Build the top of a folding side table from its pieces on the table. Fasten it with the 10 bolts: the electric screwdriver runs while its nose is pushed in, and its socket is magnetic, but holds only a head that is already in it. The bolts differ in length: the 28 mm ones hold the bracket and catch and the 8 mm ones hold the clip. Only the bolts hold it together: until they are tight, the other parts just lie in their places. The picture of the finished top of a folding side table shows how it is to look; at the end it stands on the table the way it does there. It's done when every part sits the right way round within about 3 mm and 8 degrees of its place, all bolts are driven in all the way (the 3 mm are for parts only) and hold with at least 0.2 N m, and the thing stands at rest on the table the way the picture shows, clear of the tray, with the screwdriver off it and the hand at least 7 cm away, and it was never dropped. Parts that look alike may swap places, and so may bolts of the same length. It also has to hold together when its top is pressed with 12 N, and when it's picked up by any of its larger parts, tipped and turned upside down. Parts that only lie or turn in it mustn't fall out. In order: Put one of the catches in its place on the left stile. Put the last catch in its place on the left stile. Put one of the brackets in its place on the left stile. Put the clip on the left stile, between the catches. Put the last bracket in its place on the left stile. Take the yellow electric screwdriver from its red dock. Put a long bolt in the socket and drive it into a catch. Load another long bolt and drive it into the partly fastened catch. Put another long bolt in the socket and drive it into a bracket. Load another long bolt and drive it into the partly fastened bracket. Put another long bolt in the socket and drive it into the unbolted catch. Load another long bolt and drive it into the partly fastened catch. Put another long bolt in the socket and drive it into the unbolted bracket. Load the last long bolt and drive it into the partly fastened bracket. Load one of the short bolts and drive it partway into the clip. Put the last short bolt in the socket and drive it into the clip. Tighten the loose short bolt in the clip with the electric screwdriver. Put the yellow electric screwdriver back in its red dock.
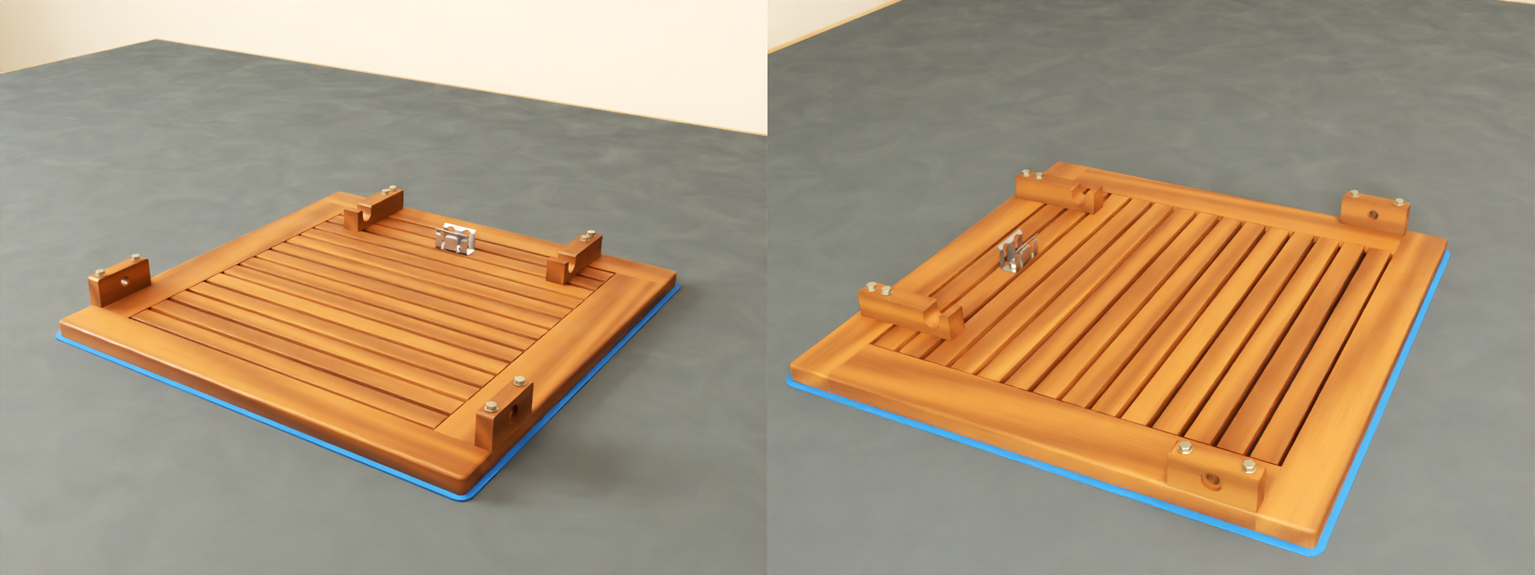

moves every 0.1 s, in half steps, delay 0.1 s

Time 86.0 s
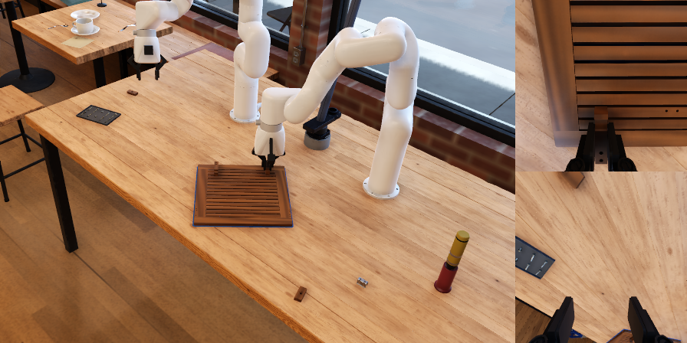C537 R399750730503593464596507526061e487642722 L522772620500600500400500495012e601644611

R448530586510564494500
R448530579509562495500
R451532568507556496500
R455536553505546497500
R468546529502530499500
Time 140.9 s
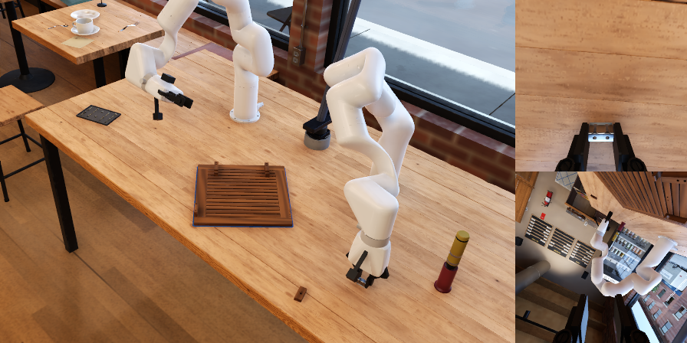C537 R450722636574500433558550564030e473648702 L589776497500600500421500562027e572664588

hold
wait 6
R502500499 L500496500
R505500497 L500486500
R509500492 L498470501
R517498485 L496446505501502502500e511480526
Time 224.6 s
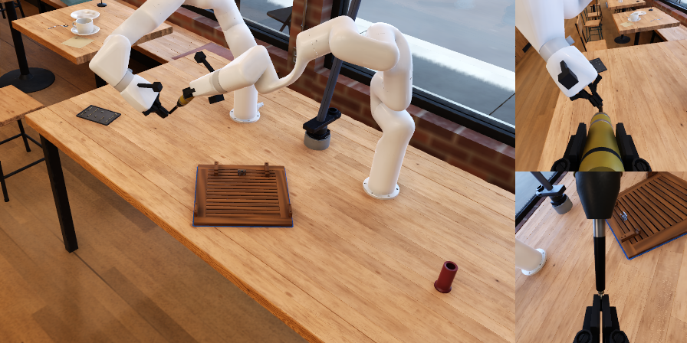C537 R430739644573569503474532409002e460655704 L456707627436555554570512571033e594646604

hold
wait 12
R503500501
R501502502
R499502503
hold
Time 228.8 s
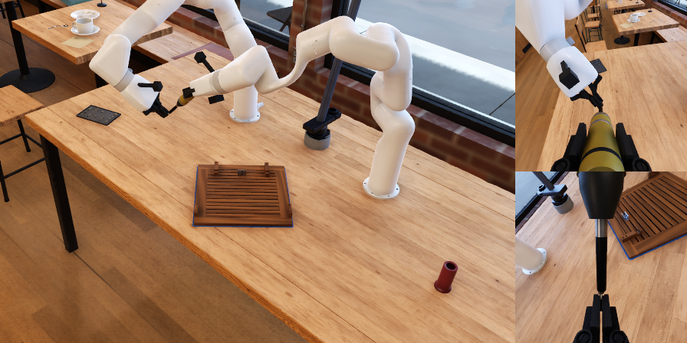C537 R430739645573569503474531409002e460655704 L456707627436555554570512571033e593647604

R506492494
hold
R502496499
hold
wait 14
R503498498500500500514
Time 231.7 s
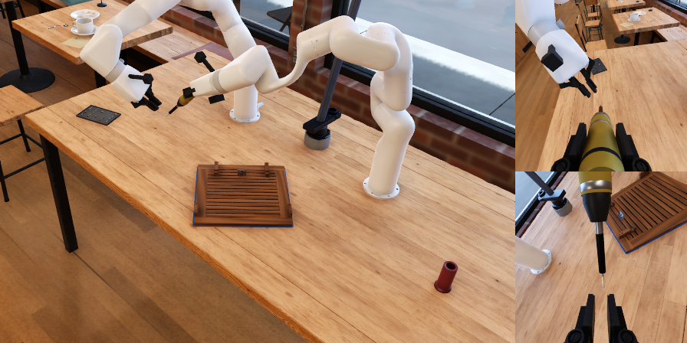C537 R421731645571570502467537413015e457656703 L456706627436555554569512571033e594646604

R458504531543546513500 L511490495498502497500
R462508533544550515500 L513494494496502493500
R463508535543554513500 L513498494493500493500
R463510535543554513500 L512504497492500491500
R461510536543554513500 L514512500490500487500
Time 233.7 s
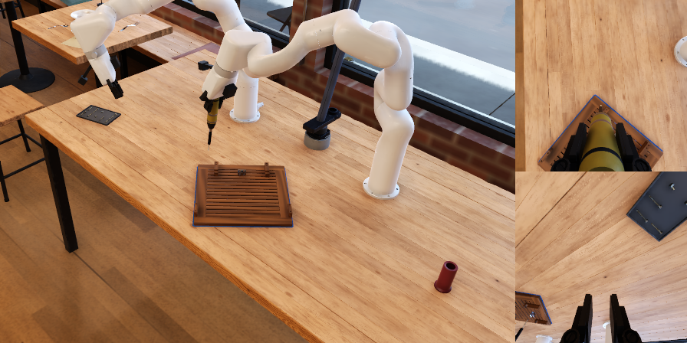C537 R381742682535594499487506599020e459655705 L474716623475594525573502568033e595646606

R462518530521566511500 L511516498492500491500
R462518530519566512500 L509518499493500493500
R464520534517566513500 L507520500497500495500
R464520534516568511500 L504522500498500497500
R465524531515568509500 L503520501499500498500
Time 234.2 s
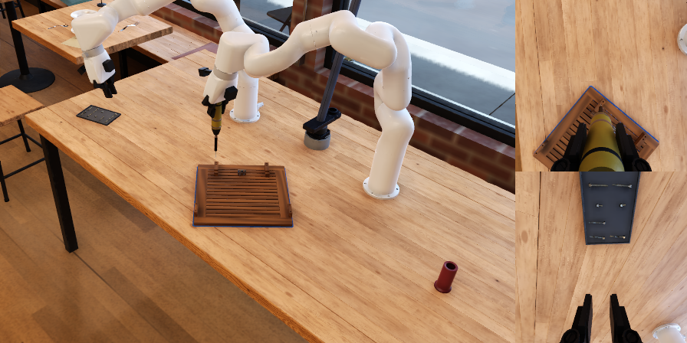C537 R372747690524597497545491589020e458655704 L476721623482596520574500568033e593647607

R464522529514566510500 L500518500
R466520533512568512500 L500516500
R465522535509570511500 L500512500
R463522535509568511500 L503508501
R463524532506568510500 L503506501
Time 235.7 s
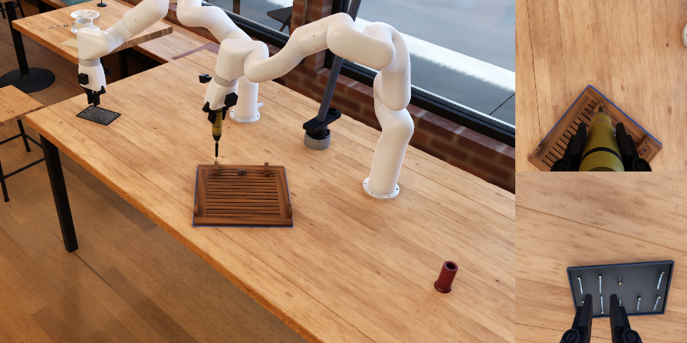C537 R349771711498600494589499454020e447667700 L477727623483597519573500568033e592647607

R500512500
R502506499
hold
hold
hold
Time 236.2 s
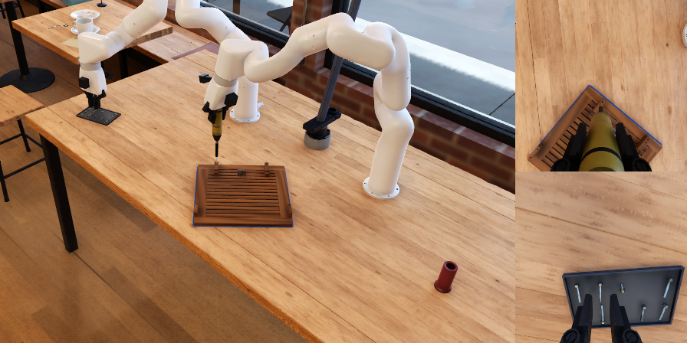C537 R349773711497600494589500454020e446668700 L477727623483597519573500568033e592647607

hold
hold
hold
hold
hold
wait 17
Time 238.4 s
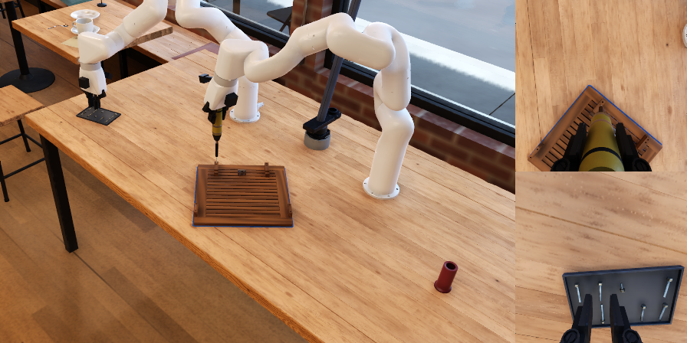C537 R349773711497600494589500454020e446668700 L477727623483597519573500568033e592647607

hold
hold
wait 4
L499500498
L499502498
L499506498
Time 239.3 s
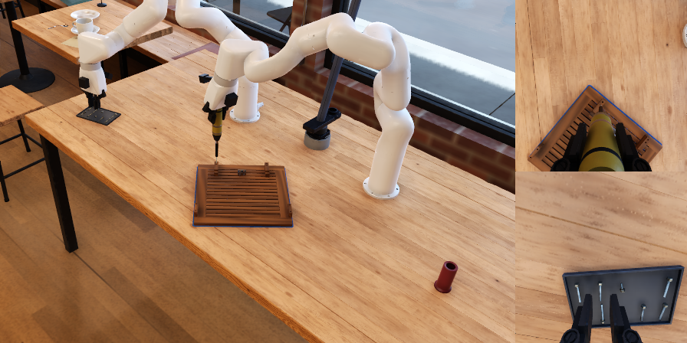C537 R349773711497600494589500454020e446668700 L477727623483597519574500568033e592647607

L500506500
L500508500
L500506500
L500504500
hold
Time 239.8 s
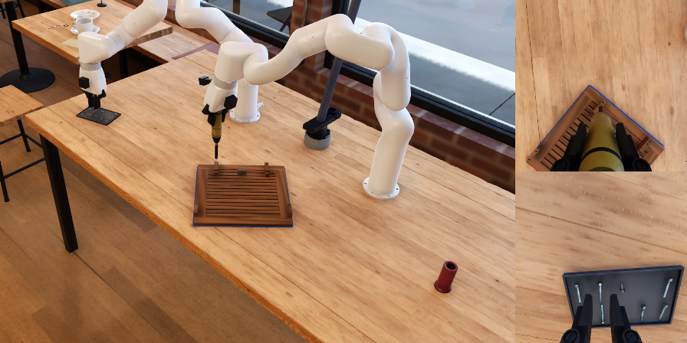C537 R349773711497600494589500454020e446668700 L477729623483597519574500568033e591647606

hold
hold
hold
hold
hold
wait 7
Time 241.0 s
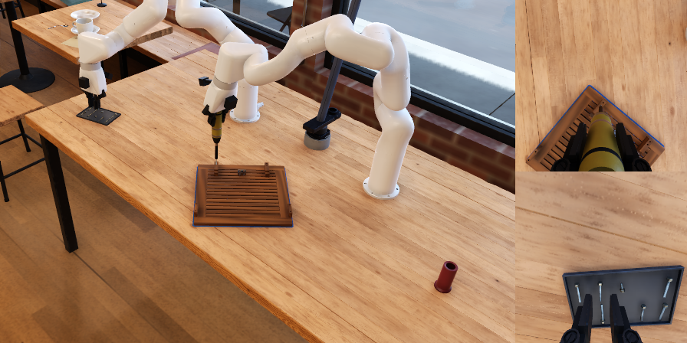C537 R349773711497600494589500454020e446668700 L477729623483597519574500568033e591647606

hold
hold
hold
hold
hold
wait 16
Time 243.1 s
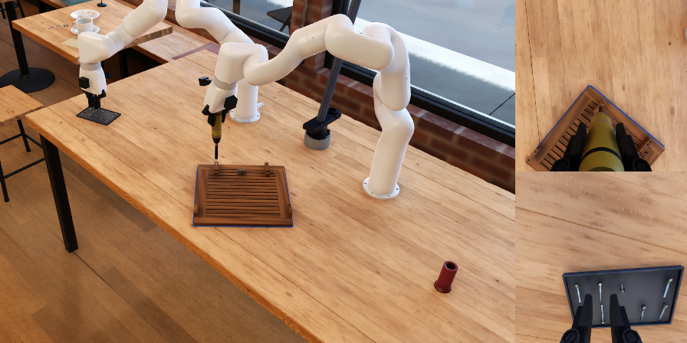C537 R349773711497600494589500454020e446668700 L477729623483597519574500568033e591647606

hold
hold
hold
hold
hold
hold
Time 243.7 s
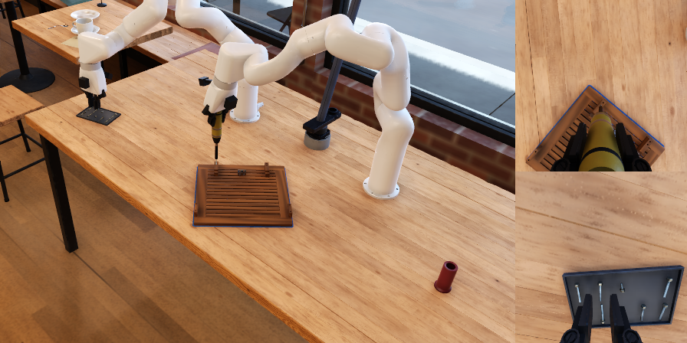C537 R349773711497600494589500454020e446668700 L477729623483597519574500568033e591647606

hold
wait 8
R500500500500500500492
R499506498 L500504500
R497514499 L500510500
R499520498 L502516499
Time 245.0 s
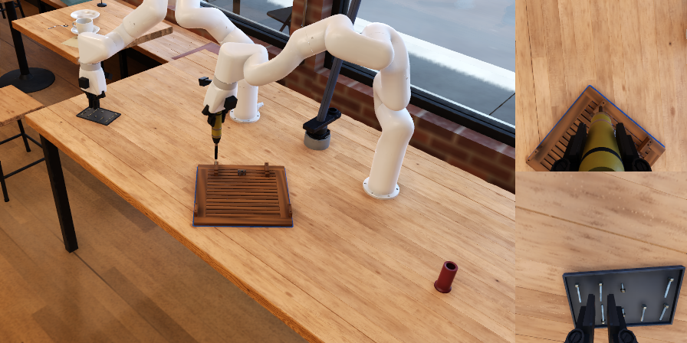C537 R348774711497600494589500454011e446668700 L476730623482597519573500568033e591647606

R498520501 L500514500
R499516498 L500508500
R499512498 L500506500
R499506498 L500504500
R500502500500502500488 L500504500
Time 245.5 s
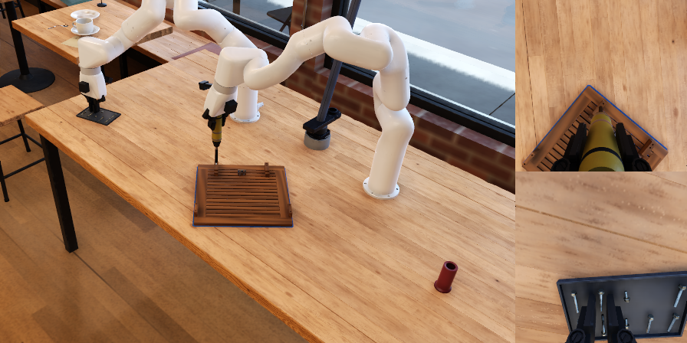C537 R348778710497600494589500454012e444670699 L477733623482597519573500568033e590648606

R500502500 L500504500
R500502500500500500500
L500504500
R502496499
hold
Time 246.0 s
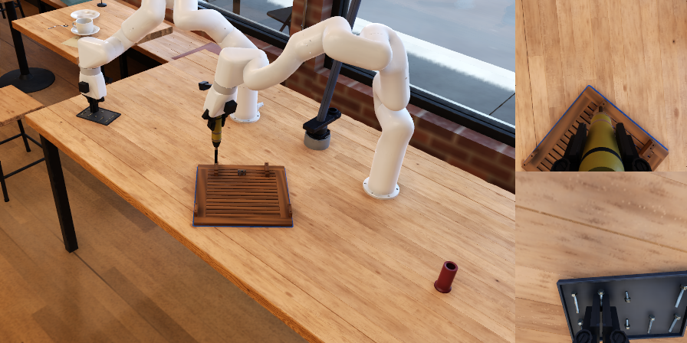C537 R348778710497600495589500453002e444671699 L476733623483597519573500568033e590648606

R500502500
hold
hold
hold
hold
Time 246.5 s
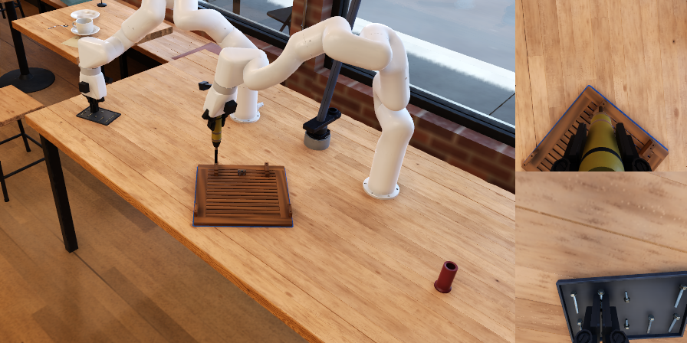C537 R348778710497600494589500454002e444670699 L476733623483597519573500568033e590648606

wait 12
L503502501
L503498501
L503496501
hold
hold
L497498499
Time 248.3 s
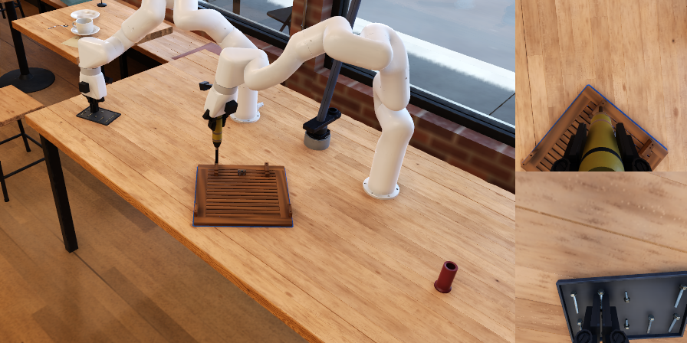C537 R348778710497600494589500454002e444670699 L477733623483597519574500568033e590648606

L497500499
L500502500
hold
hold
hold
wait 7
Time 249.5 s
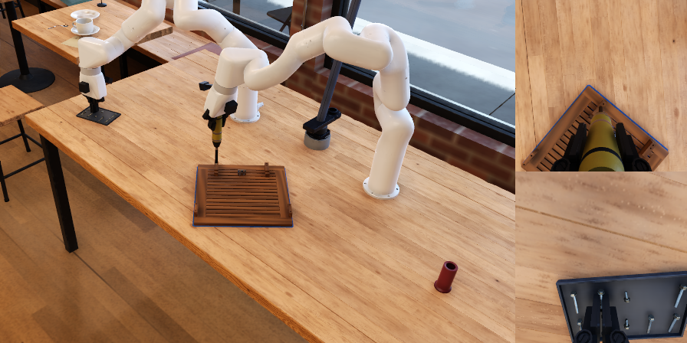C537 R348778710497600494589500454002e444670699 L477733623482597519573500568033e590648606

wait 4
R500500500 L500502500
R500488500 L500504500
R500472500 L500506500
R499444498500494500500 L500510500
R504430495499484498500 L502514499
R519438488496464498500
R535458481494448494500
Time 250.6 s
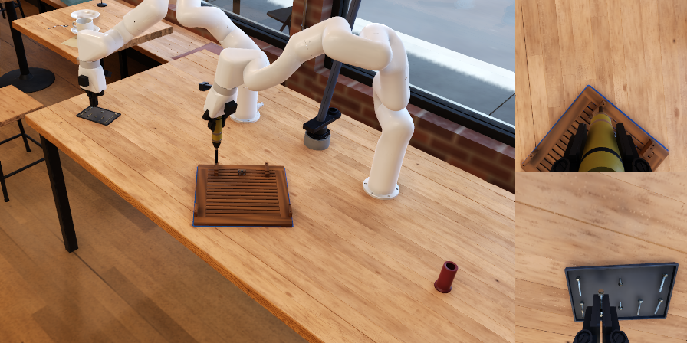C537 R349769710498600494591500458002e447666700 L477734623483597519574500568033e590648606

R548476475493436493500
R547478469490432495500
R549480472488430496500
R550484474488432496500 L502510499
R548482471486430497500
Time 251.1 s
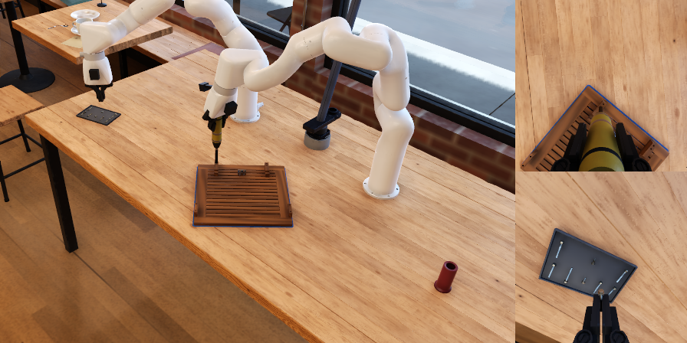C537 R360761704507599488599495513002e454659704 L477734623483597520574500568033e590648606

R544482473485430498500 L502512499
R547482473481430500500
R549482469481432500500
R549482472479432501500
R550484474478432502500
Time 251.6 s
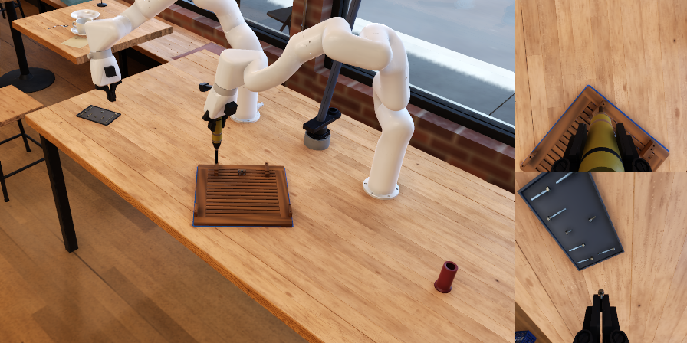C537 R372756696517597481572501569002e460654708 L477734623483596520573500568033e590648606

R549484477476432503500
R548484471475432506500
R549488469474434504500
R548490471473434505500
R549492472471434506500 L501510502
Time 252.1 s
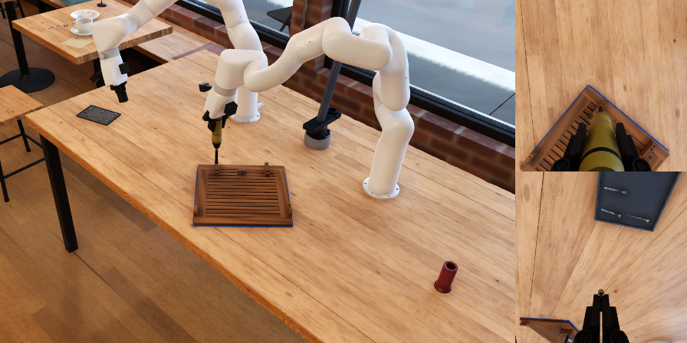C537 R385752689527593474520521596002e465650711 L477734623483596520573500568033e590648606

R550492471469436507500
R548492475469438510500
R547494473469438510500 L502510499
R549496472466438509500
R550496474464438510500 L502512499
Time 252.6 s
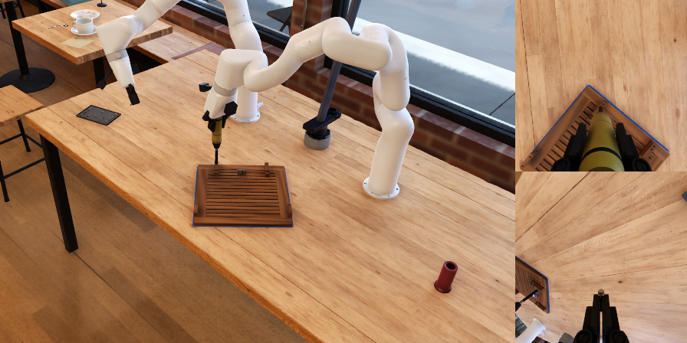C537 R398750682537587468463545581002e470648713 L477735623483597519573500568033e590648606

R551496473462440511500
R550500471462440514500
R551502473460442515500
R550500471460444515500
R552502470457444515500
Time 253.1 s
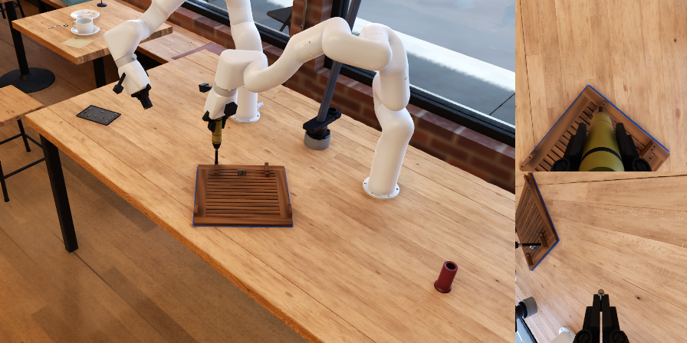C537 R411750675546581462425558532002e473646714 L477735623483597519573500568033e590648606

R554502466457444515500
R552502470457446517500
R552502470455446518500
R551504473452448518500
R549502469452450518500 L500510500
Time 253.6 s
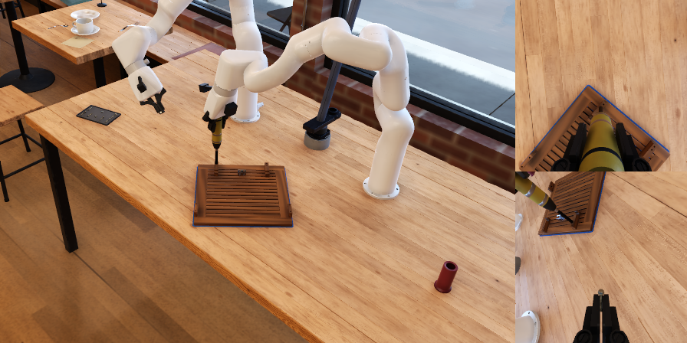C537 R424750667554573458416546471002e476645714 L477735623483597519573500568033e590648606

R546500472453454520500
R544502473455458518500
R538502479461466517500 L503510501
R532502483470472512500
R521502489479480508500 L502510499
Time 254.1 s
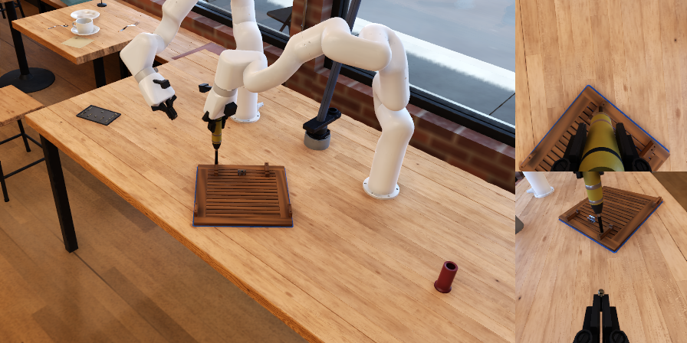C537 R436751660561564453432512428002e478644713 L477735623483597519573499568033e590648606

R512502493487488506500
hold
R502500499498498501500
L503510501
hold
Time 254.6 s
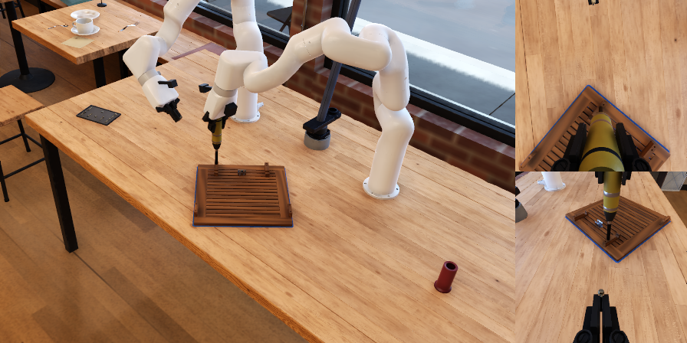C537 R439751658563562452439500421002e478644713 L477735623483597519573500568033e590648606

L502510499
hold
hold
L502510499
hold
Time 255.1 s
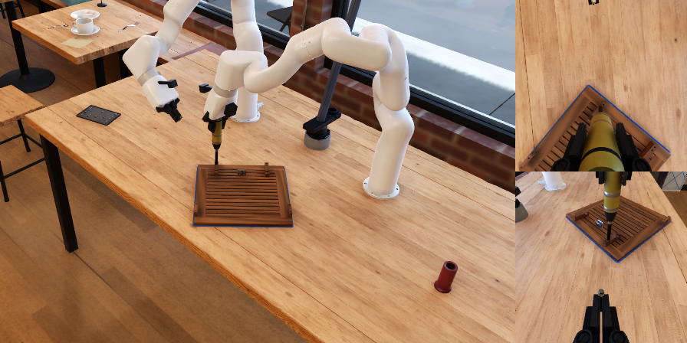C537 R439751658563562452439500420002e478644713 L477735623483597520573500568033e590648606

hold
hold
hold
hold
hold
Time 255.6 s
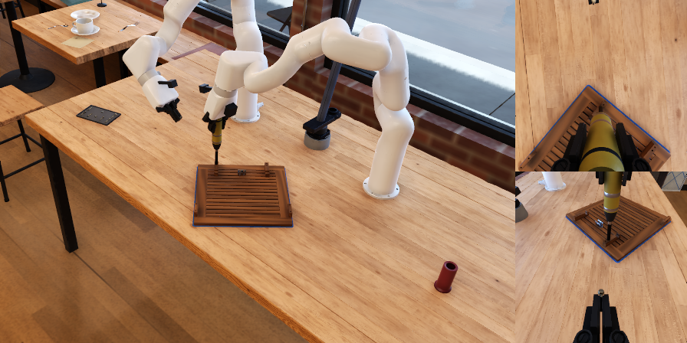C537 R439751658563562452439500420002e478644713 L477736623483596520573500568033e590648606

hold
hold
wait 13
L502508499
L500502500
L500494500
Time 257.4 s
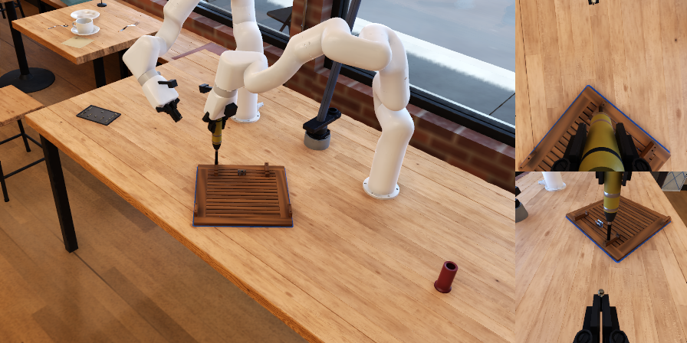C537 R439751658563562452439500420002e478644713 L477736623482596520573500568033e590648606

L500488500
L500484500
L500478500
L500472500
L500476500
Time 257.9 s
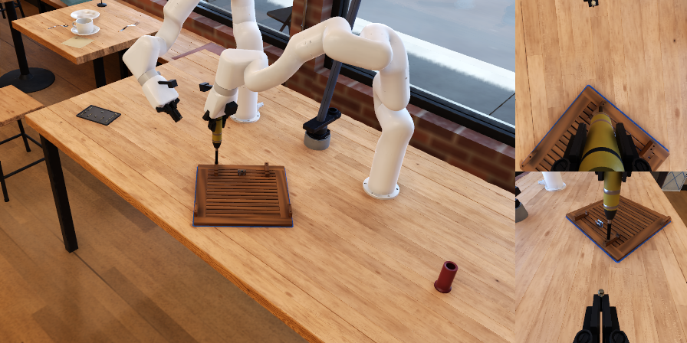C537 R439751658563562452439500420002e478644713 L477733623483597519574500568033e590648606

L500482500
L497484499
hold
hold
hold
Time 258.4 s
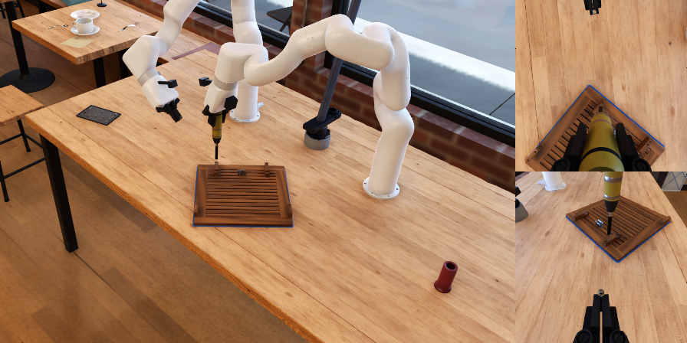C537 R439751658563562452439500420002e478644713 L477729623483597519574500568033e591647607

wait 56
L500494500
L500484500
L498468504501502502500
L492450510504508507500
L485442518508516514500
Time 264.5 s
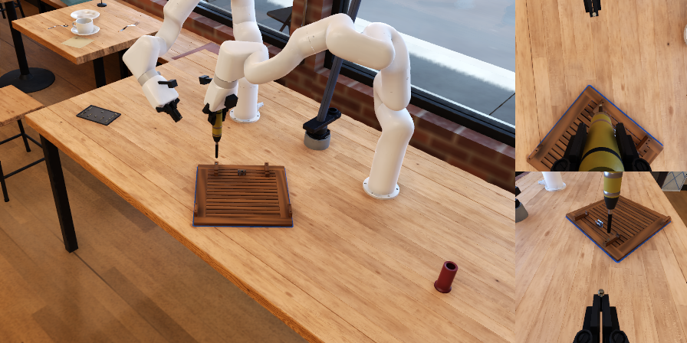C537 R439751658563562452439500420002e478644713 L477727623482596520574500567033e592647607

L478440525514524522500
L473444533518530529500
L470444540519534535500
L469448545518534536500
L466454544516530537500
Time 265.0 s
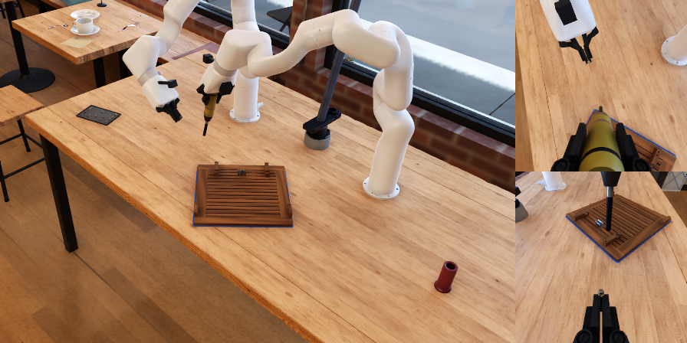C537 R439751658563562452439500420002e478644713 L471712630469588537586509550033e595646606

L465466543512526535500
L467490537510518527500
L470510531507512519500
L478522521504506510500
L487518513
